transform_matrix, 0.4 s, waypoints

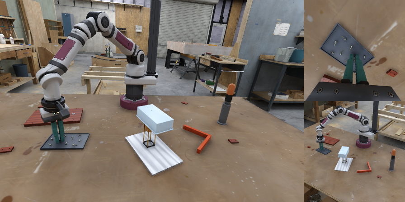R 363 -300 16, -7 -5 -100, 57 -82 0, 6. Camera 910 -54 407, -91 16 -38, 15 99 7
matrix: 0.815 0.574 -0.074 0.363 0.572 -0.819 -0.047 -0.300 -0.087 -0.004 -0.996 0.016; gripper: 0.006

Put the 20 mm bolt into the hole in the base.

matrix: 0.832 0.553 -0.053 0.358 0.553 -0.833 -0.012 -0.302 -0.051 -0.020 -0.999 0.029; gripper: 0.000
